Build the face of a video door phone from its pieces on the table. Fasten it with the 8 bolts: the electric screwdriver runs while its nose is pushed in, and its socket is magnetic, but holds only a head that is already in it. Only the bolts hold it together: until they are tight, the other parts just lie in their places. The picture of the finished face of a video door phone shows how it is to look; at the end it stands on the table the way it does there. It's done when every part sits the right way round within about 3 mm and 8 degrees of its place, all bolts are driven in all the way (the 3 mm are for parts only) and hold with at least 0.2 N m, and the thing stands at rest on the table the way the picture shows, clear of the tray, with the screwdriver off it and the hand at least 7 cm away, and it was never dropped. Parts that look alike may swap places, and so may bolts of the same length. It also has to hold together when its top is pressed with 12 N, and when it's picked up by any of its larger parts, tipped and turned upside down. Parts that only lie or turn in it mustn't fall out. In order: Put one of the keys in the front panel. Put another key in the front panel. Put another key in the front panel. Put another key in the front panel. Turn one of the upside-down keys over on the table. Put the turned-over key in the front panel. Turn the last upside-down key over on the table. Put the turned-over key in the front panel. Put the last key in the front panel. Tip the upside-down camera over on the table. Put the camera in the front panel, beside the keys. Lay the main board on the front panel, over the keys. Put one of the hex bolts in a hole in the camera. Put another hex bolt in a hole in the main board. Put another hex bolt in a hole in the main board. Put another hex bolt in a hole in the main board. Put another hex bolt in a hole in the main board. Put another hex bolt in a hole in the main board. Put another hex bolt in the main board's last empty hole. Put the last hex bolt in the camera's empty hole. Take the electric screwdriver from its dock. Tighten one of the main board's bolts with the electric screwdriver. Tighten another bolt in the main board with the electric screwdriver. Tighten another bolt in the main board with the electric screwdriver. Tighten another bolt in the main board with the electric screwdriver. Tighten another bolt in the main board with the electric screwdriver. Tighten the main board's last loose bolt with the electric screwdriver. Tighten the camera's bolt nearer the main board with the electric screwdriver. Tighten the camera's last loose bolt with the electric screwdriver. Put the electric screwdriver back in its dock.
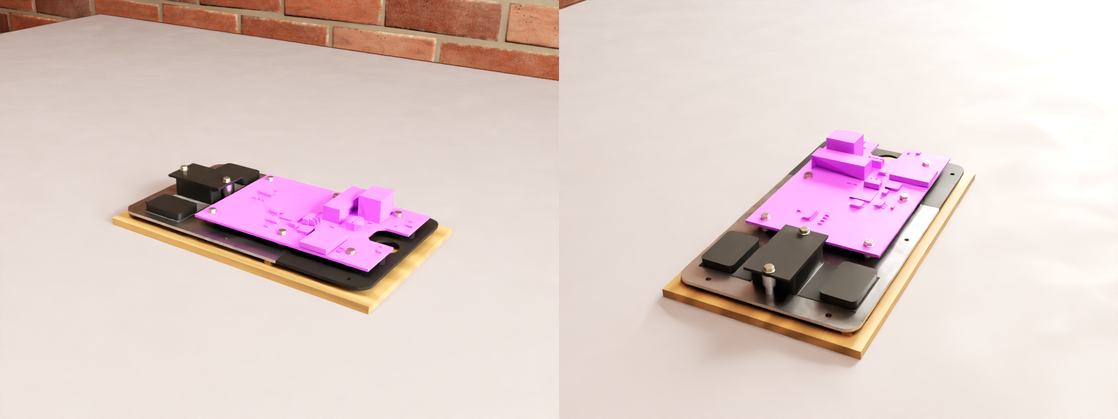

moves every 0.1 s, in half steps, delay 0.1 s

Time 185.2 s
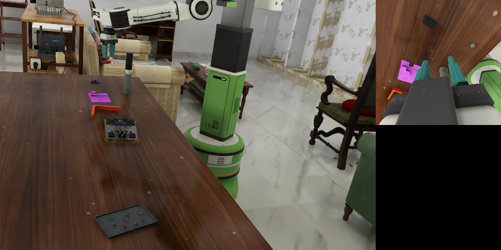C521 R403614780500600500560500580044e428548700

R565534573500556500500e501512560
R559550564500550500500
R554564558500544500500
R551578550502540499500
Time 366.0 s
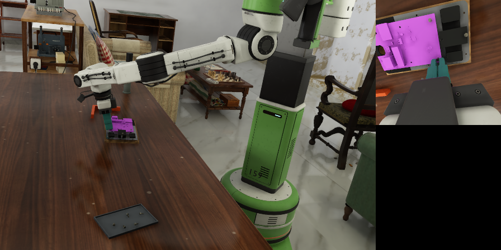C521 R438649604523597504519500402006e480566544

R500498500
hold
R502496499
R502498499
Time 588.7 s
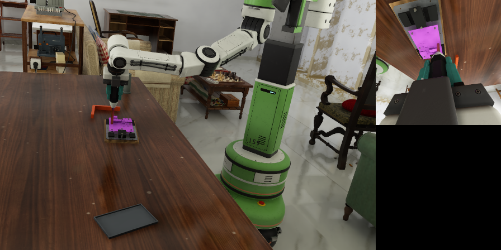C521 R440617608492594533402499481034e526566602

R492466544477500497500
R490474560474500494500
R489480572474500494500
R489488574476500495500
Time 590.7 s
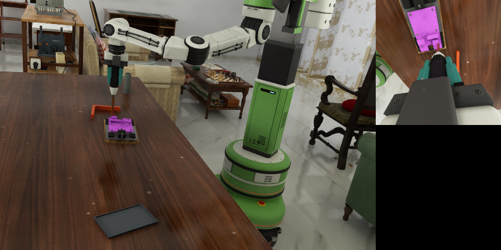C521 R436609632499600499402499481034e515558609

hold
hold
hold
hold
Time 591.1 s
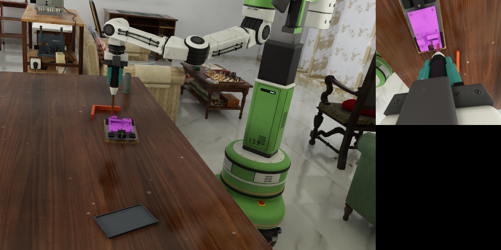C521 R436609632499600499402499481034e515558609

hold
hold
hold
hold
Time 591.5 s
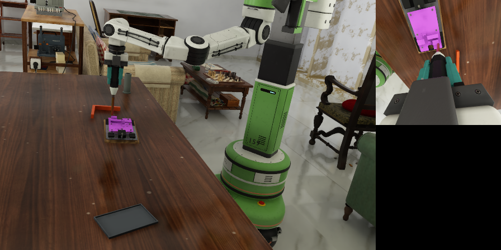C521 R436609632499600499402499481034e515558609

hold
hold
hold
hold
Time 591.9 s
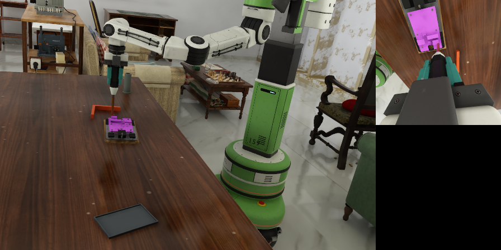C521 R436609632499600499402499481034e515558609

hold
hold
hold
hold
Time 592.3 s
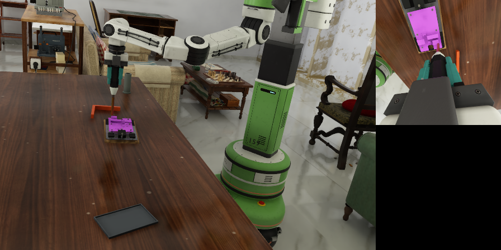C521 R436609632499600499402499481034e515558609

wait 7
R499498503
R499498507498500501500
R498498510
R499502509e499496503
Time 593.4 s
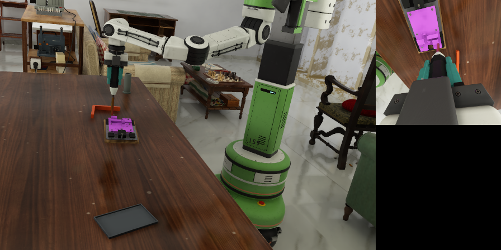C521 R436610633499600499402498481034e515558609

R500504504
R501506502
R500508500
R500508500
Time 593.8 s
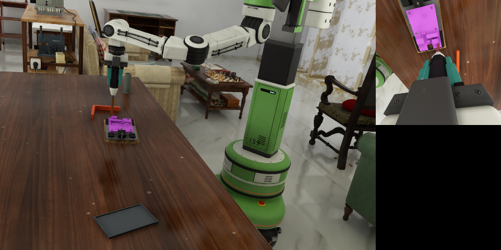C521 R436611634498600499402498481034e515558610

R500506500
R500504500
R501502497
hold
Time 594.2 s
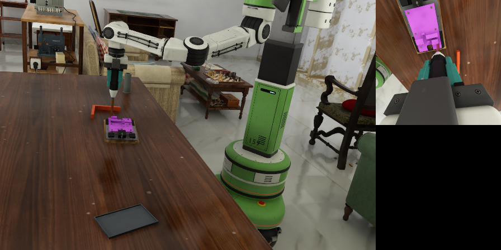C521 R436613634498600499402498481034e515560610

R501498497
R501500497
R501502497
R501502497
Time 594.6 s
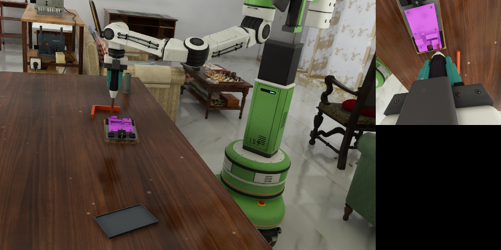C521 R436614633498600499402498481034e515560610

R501502497
R500502500
R500504500
hold
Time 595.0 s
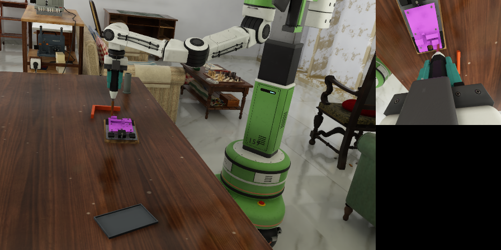C521 R436614633498600500402498481034e515560610

R501504497
R501506497
R501508497
R499508498
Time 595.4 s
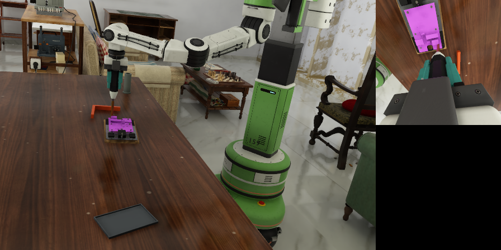C521 R436615633498600500402498481034e515561610

R499508498
hold
hold
hold
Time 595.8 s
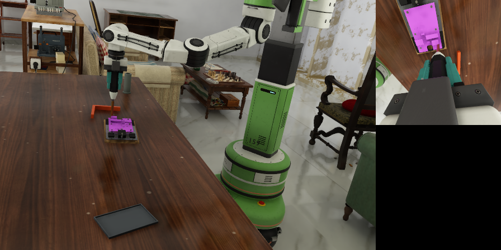C521 R436615633499600500402499481034e515561610

R501508497
hold
hold
hold
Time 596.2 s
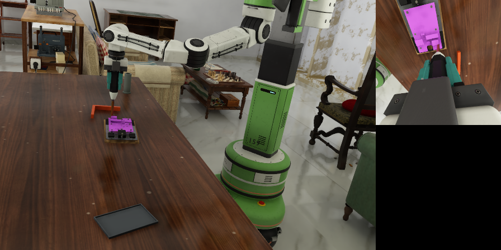C521 R436615633498600500402498481034e516561610

R499508498
hold
hold
hold
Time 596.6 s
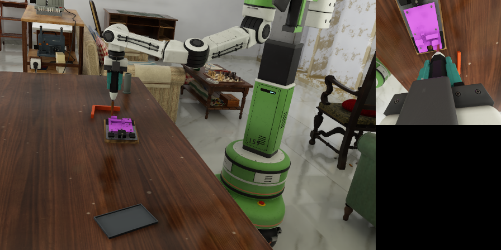C521 R436615633499600500402499481034e515561610

hold
R501508497
hold
hold
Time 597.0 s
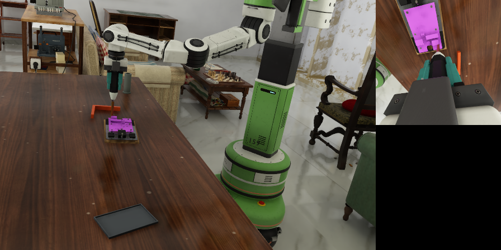C521 R436616633499600500402499481034e515561610

R499508498
hold
hold
hold
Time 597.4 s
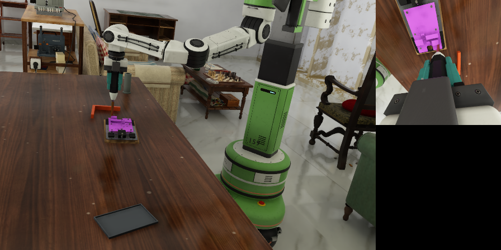C521 R436616633499600500402499481034e515561610

R501508497
hold
R500508500
hold
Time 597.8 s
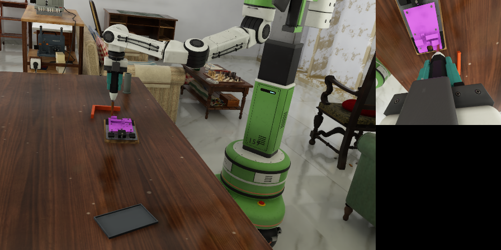C521 R436616633498600500402498481034e515561610

hold
hold
hold
hold
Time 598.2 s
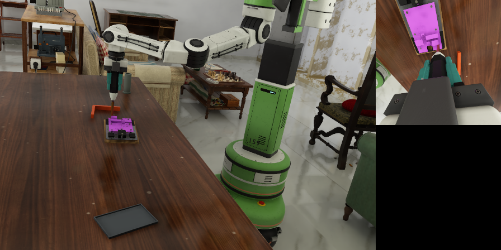C521 R436616633499600499402499481034e515561610

hold
hold
hold
hold
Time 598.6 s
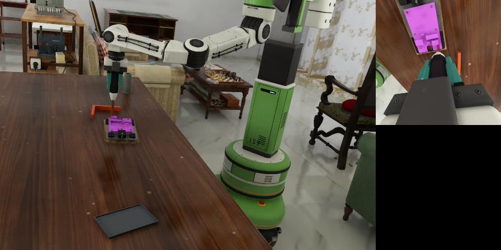C521 R436616633499600500402499481034e515561610

hold
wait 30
R499506498
R499504498
R498502501496500500500
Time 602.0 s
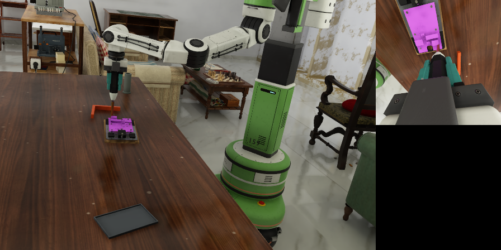C521 R436616633499600500402499481034e515561610

R498502505493500499500
R496502512486500497500
R494502522479500496500
R493506531472500494500
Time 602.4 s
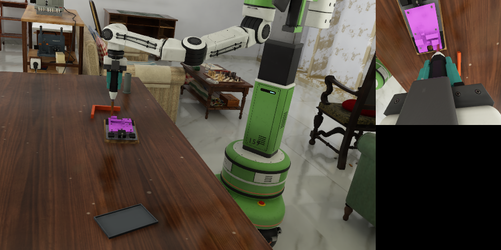C521 R435615635500600495402499481034e513560612

R493508535467500494500
R493508535468500496500
R494506533471500497500e464482549
R495502524477500497500
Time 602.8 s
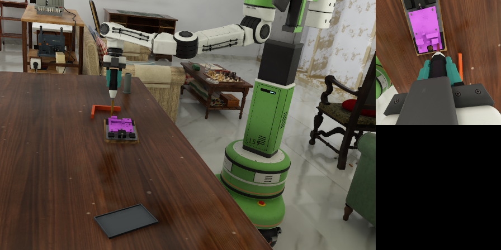C521 R434616643505596472402500480034e505557621

R495496515486500497500
R499484503498500501500
R503472492508500503500
R514466481515500505500
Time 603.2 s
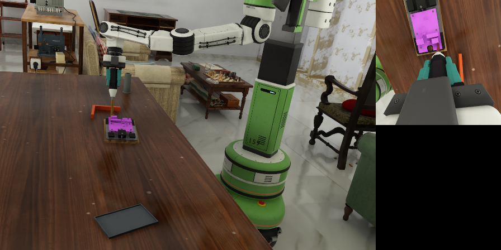C521 R433616645506594467402500480034e502554626

R525466477521502504500
R544470471526502505500
R561478468528500504500e570520419
R568488472526500505500
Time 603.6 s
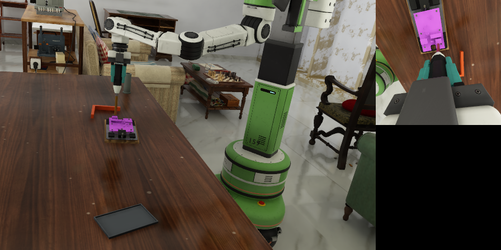C521 R440610640502599483402499481034e510556614

R566494477523500503500
R552500485516500502500
R535500490511500500500
R518498497506500500500
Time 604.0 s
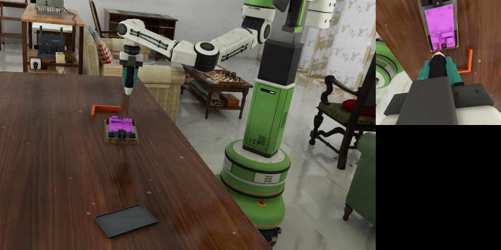C521 R452609635499600497402498481034e525562601

R506498500e506498493
hold
hold
hold
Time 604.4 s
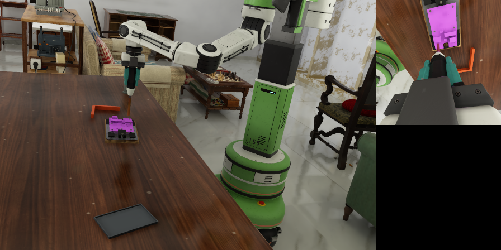C521 R454609635499600499402499481034e527563600

hold
hold
hold
hold
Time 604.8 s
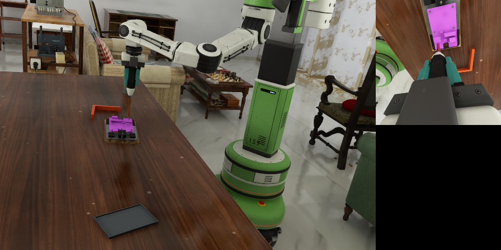C521 R454609635499600499402499481034e527563600

hold
hold
hold
hold
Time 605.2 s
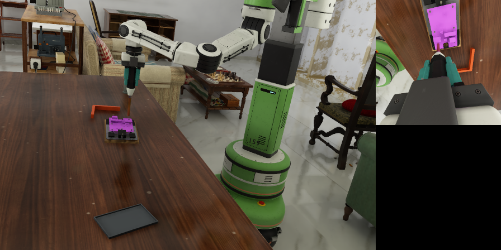C521 R454609635499600499402499481034e527563600

hold
hold
hold
hold
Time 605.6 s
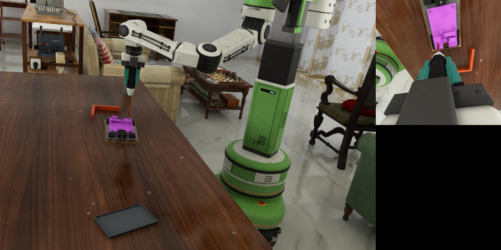C521 R454609635499600499402499481034e527563600

hold
hold
hold
hold
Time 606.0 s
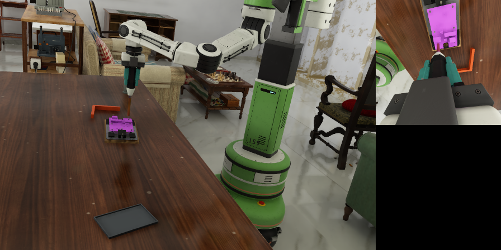C521 R454609635499600499402499481034e527563600

hold
hold
hold
hold
